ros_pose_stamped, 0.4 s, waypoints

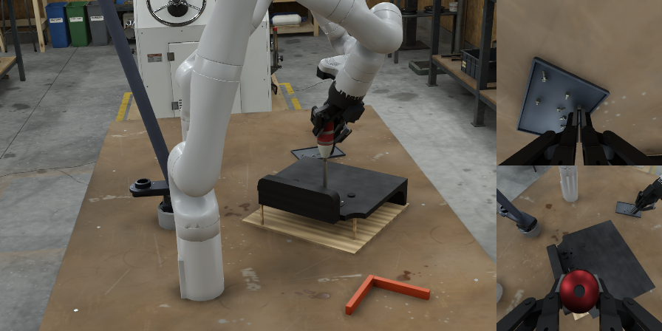R 366 -120 278, -28 50 -82, 88 47 0, 37. L 464 379 30, -24 -21 -95, 65 -76 0, 2. Camera 100 -1606 814, 5 92 -38, 100 -7 -4
right_pose: {position: {x: 0.3660, y: -0.1202, z: 0.2780}, orientation: {x: -0.489, y: -0.818, z: -0.153, w: 0.260}}
right_gripper: {position: 0.0372}
left_pose: {position: {x: 0.4644, y: 0.3791, z: 0.0302}, orientation: {x: 0.925, y: 0.343, z: -0.153, w: 0.056}}
left_gripper: {position: 0.0022}

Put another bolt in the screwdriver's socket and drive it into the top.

right_pose: {position: {x: 0.3703, y: -0.1138, z: 0.3022}, orientation: {x: -0.513, y: -0.800, z: -0.158, w: 0.267}}
right_gripper: {position: 0.0275}
left_pose: {position: {x: 0.4639, y: 0.3802, z: 0.0443}, orientation: {x: 0.935, y: 0.318, z: -0.147, w: 0.060}}
left_gripper: {position: 0.0010}
